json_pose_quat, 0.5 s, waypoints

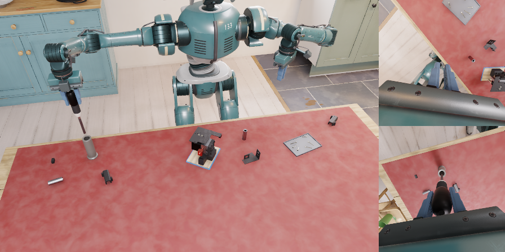R 354 -605 316, -1 1 -100, 0 100 1, 34. L 285 269 273, -1 0 -100, 64 -77 0, 11. Base. Camera 1342 -315 1029, -73 12 -68, 17 99 -1
{"right": {"position": [0.354, -0.605, 0.316], "rotation": [0.004, -0.001, -1.000, -0.004], "gripper": 0.034}, "left": {"position": [0.285, 0.269, 0.273], "rotation": [0.000, 0.941, 0.337, -0.004], "gripper": 0.011}, "base": [0.000, 0.000, 0.000]}

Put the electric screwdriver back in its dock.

{"right": {"position": [0.355, -0.605, 0.309], "rotation": [0.003, -0.001, -1.000, -0.001], "gripper": 0.000}, "left": {"position": [0.285, 0.270, 0.273]}}
